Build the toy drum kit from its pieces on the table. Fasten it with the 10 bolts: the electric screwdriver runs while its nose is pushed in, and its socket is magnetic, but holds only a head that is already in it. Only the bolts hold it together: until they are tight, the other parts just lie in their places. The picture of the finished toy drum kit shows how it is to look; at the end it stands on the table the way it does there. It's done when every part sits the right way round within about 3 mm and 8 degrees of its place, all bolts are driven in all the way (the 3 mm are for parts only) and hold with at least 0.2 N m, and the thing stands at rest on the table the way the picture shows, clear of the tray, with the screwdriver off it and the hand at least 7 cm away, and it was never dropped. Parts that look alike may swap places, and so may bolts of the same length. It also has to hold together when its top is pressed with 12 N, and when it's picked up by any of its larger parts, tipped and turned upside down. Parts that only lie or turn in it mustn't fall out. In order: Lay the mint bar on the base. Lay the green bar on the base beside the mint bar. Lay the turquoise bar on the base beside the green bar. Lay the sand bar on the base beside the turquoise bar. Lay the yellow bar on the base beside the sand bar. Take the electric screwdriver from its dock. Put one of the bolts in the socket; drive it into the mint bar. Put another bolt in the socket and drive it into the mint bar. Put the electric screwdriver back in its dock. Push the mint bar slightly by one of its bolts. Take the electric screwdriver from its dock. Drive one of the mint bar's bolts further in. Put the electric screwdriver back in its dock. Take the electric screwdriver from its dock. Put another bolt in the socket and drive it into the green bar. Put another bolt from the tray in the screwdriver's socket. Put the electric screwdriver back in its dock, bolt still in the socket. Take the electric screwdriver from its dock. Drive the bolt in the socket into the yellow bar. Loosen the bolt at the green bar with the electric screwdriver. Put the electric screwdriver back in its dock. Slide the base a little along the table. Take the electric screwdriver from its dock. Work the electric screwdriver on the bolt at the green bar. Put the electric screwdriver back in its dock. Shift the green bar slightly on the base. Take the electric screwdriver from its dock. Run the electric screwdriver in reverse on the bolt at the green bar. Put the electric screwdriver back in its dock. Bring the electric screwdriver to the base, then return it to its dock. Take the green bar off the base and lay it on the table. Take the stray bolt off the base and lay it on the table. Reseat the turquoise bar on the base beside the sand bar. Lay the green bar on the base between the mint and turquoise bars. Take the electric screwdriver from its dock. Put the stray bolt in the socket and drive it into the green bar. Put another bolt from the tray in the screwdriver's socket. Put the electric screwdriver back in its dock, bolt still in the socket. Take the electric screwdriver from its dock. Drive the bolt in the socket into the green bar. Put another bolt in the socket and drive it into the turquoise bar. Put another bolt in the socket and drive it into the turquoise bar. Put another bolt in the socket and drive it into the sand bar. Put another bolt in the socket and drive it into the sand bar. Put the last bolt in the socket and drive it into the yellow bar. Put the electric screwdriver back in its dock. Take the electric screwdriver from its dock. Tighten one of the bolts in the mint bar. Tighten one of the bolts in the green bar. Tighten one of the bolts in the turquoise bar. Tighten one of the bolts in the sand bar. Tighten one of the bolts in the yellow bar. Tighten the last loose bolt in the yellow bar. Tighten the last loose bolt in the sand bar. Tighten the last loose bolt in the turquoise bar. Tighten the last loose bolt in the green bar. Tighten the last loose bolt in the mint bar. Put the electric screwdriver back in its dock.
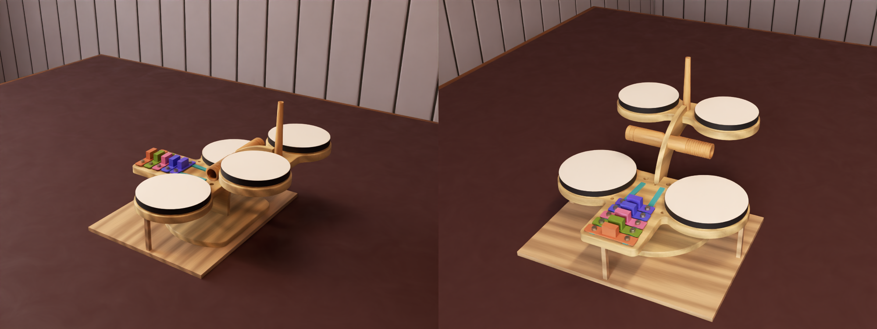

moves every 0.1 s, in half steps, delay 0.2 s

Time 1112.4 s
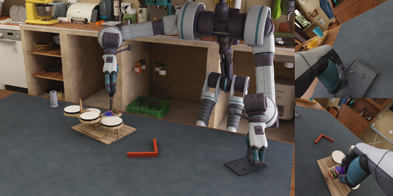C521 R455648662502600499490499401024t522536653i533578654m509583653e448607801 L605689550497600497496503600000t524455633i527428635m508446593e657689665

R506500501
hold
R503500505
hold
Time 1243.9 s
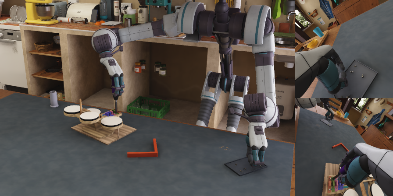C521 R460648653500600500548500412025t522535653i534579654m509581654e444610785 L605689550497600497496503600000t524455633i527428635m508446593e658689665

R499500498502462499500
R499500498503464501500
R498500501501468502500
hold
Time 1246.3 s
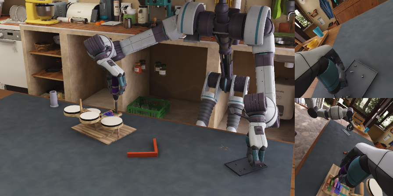C521 R460648653500600500576500435025t520535653i534578654m509582654e448627772 L605689550497600497496503600000t524455633i527428635m508446593e658689665

R503486501501518502500t503523493
R503486501501530502500
R503488501501544502500
R503490501501556502500
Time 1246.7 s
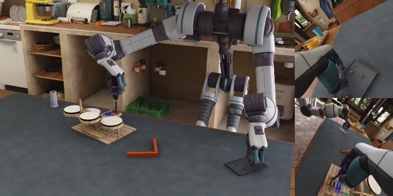C521 R460647653500600501569501427025t521535653i534578654m509582654e448626775 L605689550497600497496503600000t524455633i527428635m508446593e658689665

R502492499501560502500
R503492498498562501500
R504494500498564501500
R504492500498562501500
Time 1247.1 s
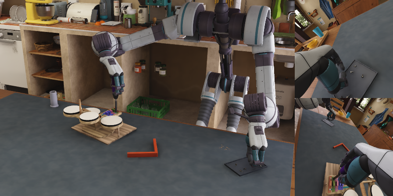C521 R460647653500600502530502405025t521535653i534578654m509582654e447621784 L605689550497600497496503600000t524455633i527428635m508446593e658689665

R503494501498558501500
R502494499498558501500
R502496499500562500500t503523493
R502494499500564500500
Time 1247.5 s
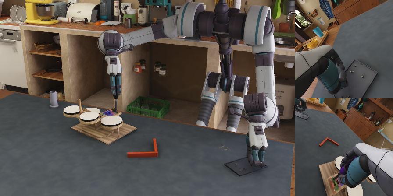C521 R460647652501600502492502400025t521535653i534578654m509582654e447620787 L605689550497600497496503600000t524455633i527428635m508446593e658689665

R502492499501562502500
R502494499501562502500
R502494499501562502500
R500498500501562502500
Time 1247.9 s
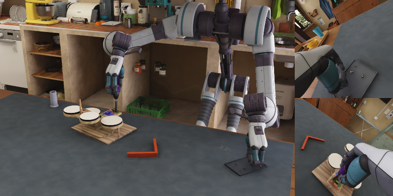C521 R461647652502600501450502414025t522535653i534579654m509582654e448626781 L605689550497600497496503600000t524455633i527428635m508446593e658689665

R500500500501562502500
R501502497501560502500
R502500496503556501500e508524429
R501500497504544502500e495496447
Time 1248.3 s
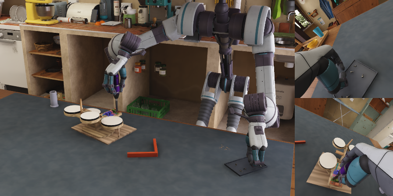C521 R460647652503600500414502448025t522535653i534579654m509581654e451634769 L605689550497600497496503600000t524455633i527428635m508446593e658689665

R499498498502530503500e489478467
R500498500501516502500
hold
hold
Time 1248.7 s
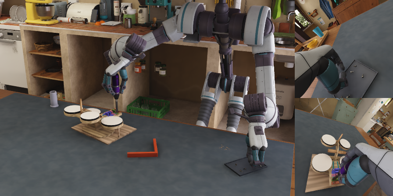C521 R460647651502600500405502469025t522535653i534579654m509581654e450633762 L605689550497600497496503600000t524455633i527428635m508446593e658689665

Rt501523493
hold
hold
hold
hold
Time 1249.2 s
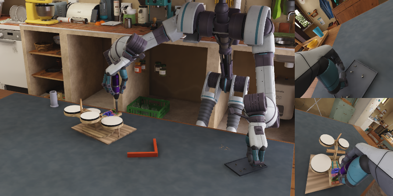C521 R460647652502600500405502470025t522535653i534579654m509581654e450633762 L605689550497600497496503600000t524455633i527428635m508446593e658689665

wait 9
R499500503
R498502504
R498502504
R499502503
hold
hold
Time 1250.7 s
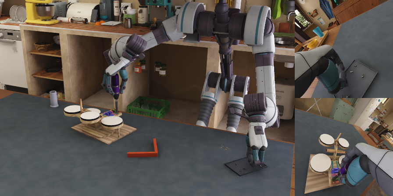C521 R460647652502600500405502470025t522535653i534579654m509581654e450633763 L605689550497600497496503600000t524455633i527428635m508446593e658689665

R499500498t501524493i498490497
R500500500500496500500
R500500500500484500500
R499500503500470500500
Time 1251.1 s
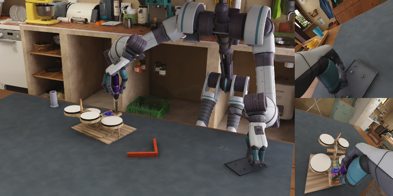C521 R460647652502600500405502469025t522535653i534579654m509582654e450633763 L605689550497600497496503600000t524455633i527428635m508446593e658689665

R499500503500464500500
R501500502500462500500
R501498502500462500500t501523493
R498500501500462500500
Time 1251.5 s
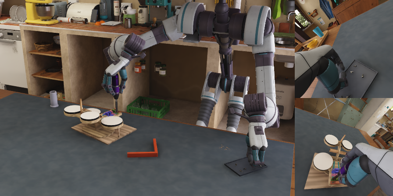C521 R460647652501600501415502448025t522535653i534579654m509582654e448628770 L605688550497600497496503600000t524455633i527428635m508446593e658689665

R498500501499464498500
R500500500499464498500
R500500500497462499500
R502500499497462499500
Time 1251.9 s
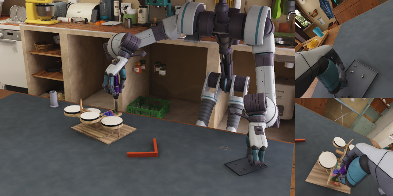C521 R460647653501600502429502430025t522535653i533579654m509582654e447623778 L605689550497600497496503600000t524455633i527428635m508446593e658689665

R503500501499462498500t501524493
R503498501499462498500
R499498503499462498500
R499500503499464498500
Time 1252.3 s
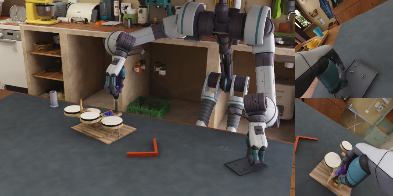C521 R461647653501600502451502413025t522535653i533579654m509582654e446618785 L605689550497600497496503600000t524455633i527428635m508446593e658689665

R499500503500464500500t501523493
R498500501500462500500
R497500499499462498500
R499500498499464498500
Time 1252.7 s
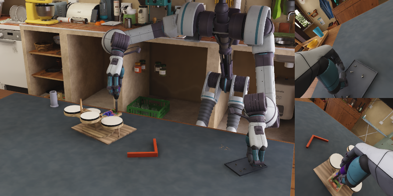C521 R461647653500600502479502402025t521535653i533578654m509582654e446613789 L605689550497600497496503600000t524455633i527428635m508446593e658689665

R500500500499464498500
R500500500500462500500
R500500500500464500500
R500500500500464500500
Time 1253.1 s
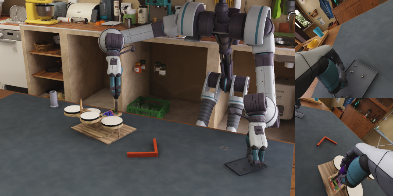C521 R461647653500600502503502400025t521535653i533578654m509582654e446612789 L605689550497600497496503600000t524455633i527428635m508446593e658689665

R498500501500464500500
R499500503501462497500
R498500501501462497500
R498500501500464500500
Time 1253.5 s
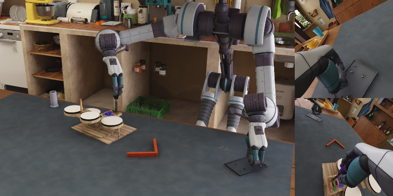C521 R460647653499600501533501405025t521535653i533578654m509582654e446614787 L605689550497600497496503600000t524455633i527428635m508446593e658689665

R500500500500464500500
R500500500502464499500
R500500500502464499500
R500500500501464502500
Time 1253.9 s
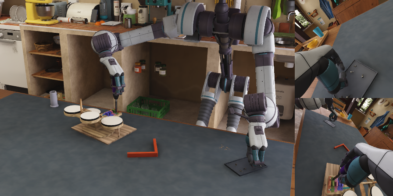C521 R460648653499600501557501418025t521535653i533578654m509582654e446618781 L605689550497600497496503600000t524455633i527428635m508446593e658689665

R500500500501464502500
R500500500502466499500
R500500500502478499500
hold
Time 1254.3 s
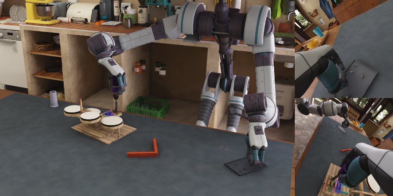C521 R460648654499600500576501435025t521535653i533579654m509582654e446622774 L605689550497600497496503600000t524455633i527428635m508446593e658689665

hold
hold
hold
hold
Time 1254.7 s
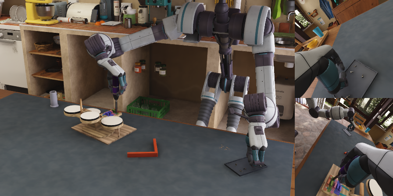C521 R460648654499600501578501438025t521535653i533579654m509582654e446622773 L605689550497600497496503600000t524455633i527428635m508446593e658689665

Re524562478
hold
hold
hold
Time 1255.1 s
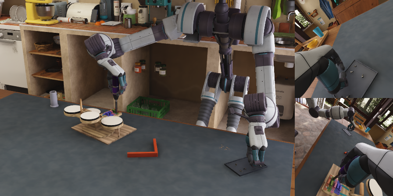C521 R460648653500600501578501438025t521535653i533579654m509582654e449630770 L605689550497600497496503600000t524455633i527428635m508446593e658689665

hold
hold
hold
hold
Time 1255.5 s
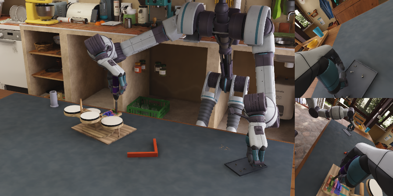C521 R460648654499600501578501438025t521535653i533579654m509582654e449630770 L605689550497600497496503600000t524455633i527428635m508446593e658689665

hold
hold
hold
hold
hold
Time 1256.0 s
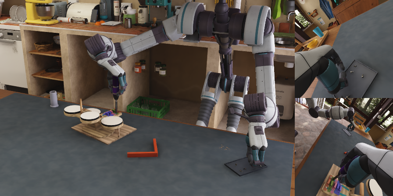C521 R460648654499600501578501438025t521535653i533579654m509582654e449630770 L605689550497600497496503600000t524455633i527428635m508446593e658689665

hold
R500498500500502500500
R500498500500504500500t502524493
R500496500500506500500
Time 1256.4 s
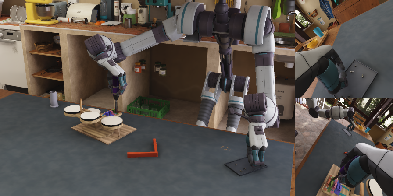C521 R460648654499600501578501437025t521535653i533579654m509582654e449630770 L605689550497600497496503600000t524455633i527428635m508446593e658689665

R500494500500508500500
R498490501500512500500
R498484501500514500500t502523493
R499476503500522500500
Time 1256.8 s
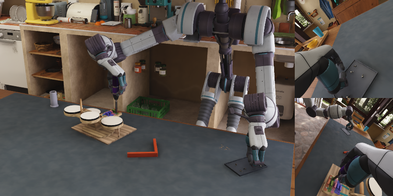C521 R460648653499600501574501433025t521535653i533579654m509582654e449630772 L605689550497600497496503600000t524455633i527428635m508446593e658689665

R499474503499536498500
R498474501501550497500i499491497m499488496
R501476502499558498500
R503478501500562500500
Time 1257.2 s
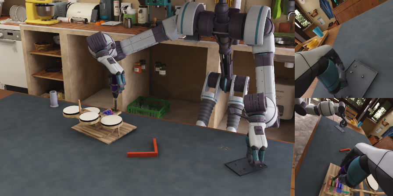C521 R460645653501600502560501420025t521535653i533579654m509582654e448627777 L605689550497600497496503600000t524455633i527428635m508446593e658689665

R504482502498564501500t502522493
R503482501497562499500
R506486501497560499500
R504494500498558501500m500487495
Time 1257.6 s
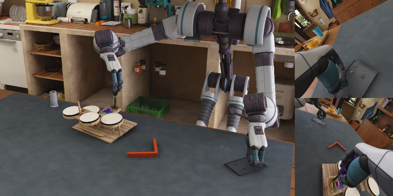C521 R459642653502600501519501402025t521535653i534579654m509582654e448622785 L605689550497600497496503600000t524455633i527428635m508446593e658689665

R502498499501560502500t502523493i498490497
R501498497500562500500
R501498497498562501500
R502498499499562503500
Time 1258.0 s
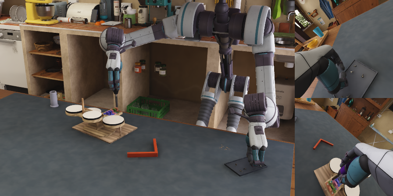C521 R460641653502600501476501403025t521535653i534579654m509582654e448622786 L605689550497600497496503600000t524455633i527428635m508446593e658689665

R503498501501562502500
R502498499501562502500
R501498497501562502500
R501498497501560502500
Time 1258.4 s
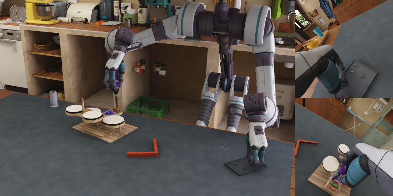C521 R460641653503600499436500423025t521535653i534579654m509582654e449628778 L605689550497600497496503600000t524455633i527428635m508446593e658689665

R501500497503560501500e504520427
R501498497503552501500e493492439
R501496497504538502500e487474456
R500496500504522502500e489476474
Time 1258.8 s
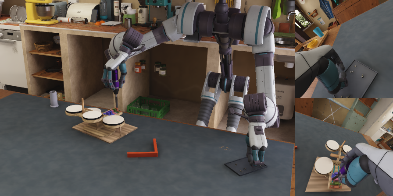C521 R460641652502600497410501457025t521535653i534579654m509582654e450632765 L605689550497600497496503600000t524455633i527428635m508446593e658689665

R500496500501510502500
hold
hold
hold
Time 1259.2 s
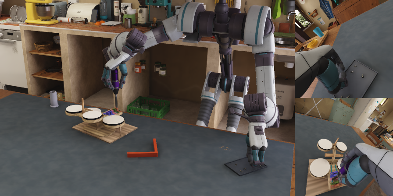C521 R460641652501600498404500471025t521535653i534579654m509582654e449630761 L605689550497600497496503600000t524455633i527428635m508446593e658689665

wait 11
Rt502522493
hold
hold
Rt502523493m499486494
hold
hold
hold
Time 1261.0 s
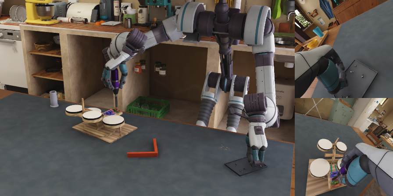C521 R460641652501600498404500470025t522535653i534579654m509582654e448630761 L605689550497600497496503600000t524455633i527428635m508446593e658689665

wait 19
Rt501523493
hold
hold
hold
hold
hold
hold
hold
hold
hold
hold
hold
hold
hold
hold
hold
Rt500523493
hold
hold
Rt501523493
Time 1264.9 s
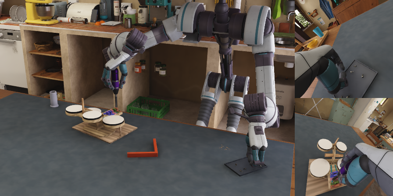C521 R460641652501600498404500470025t521535653i534579654m508582654e448630761 L605689550497600497496503600000t524455633i527428635m508446593e658689665

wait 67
Ri498489496
hold
Ri498489497
Rt501524493m500486494
hold
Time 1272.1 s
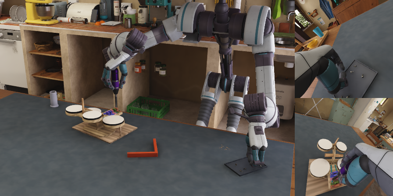C521 R460641652501600498404500470024t521535653i534578654m508582654e448630761 L605689550497600497496503600000t524455633i527428635m508446593e658689665

hold
hold
Rt502523493i498490497m500487495
hold
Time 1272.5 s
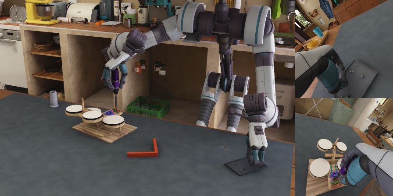C521 R460641652501600498404500470025t521535653i533578654m509582654e448630761 L605689550497600497496503600000t524455633i527428635m508446593e658689665

Rt501522494
Ri498491497
hold
Rm499488495
hold
Rt502522494
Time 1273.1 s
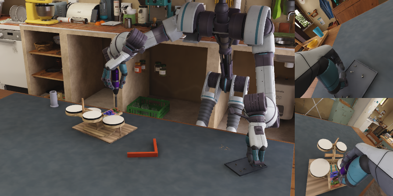C521 R460641652501600498404500470025t521534653i533578654m509582654e448630761 L605689550497600497496503600000t524455633i527428635m508446593e658689665

hold
hold
hold
hold
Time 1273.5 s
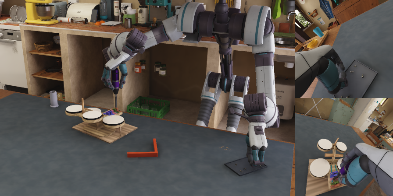C521 R460641652501600498404500470025t521535653i533578654m509581654e448630761 L605689550497600497496503600000t524455633i527428635m508446593e658689665

Rt502522493
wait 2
Rt502522493m500487495
Rt502523493i499490497
Rt502524493
hold
